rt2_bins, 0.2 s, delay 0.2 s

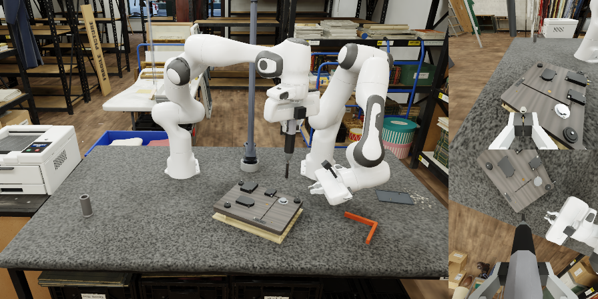R 529 106 454, 3 1 -100, -42 91 0, 32. L 505 214 189, 7 -96 -26, -100 -7 0, 2. Camera 1585 -92 879, -90 -3 -44, -3 100 0

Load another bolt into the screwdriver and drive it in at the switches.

0 128 128 128 128 128 128 184 134 102 132 119 127 125 246
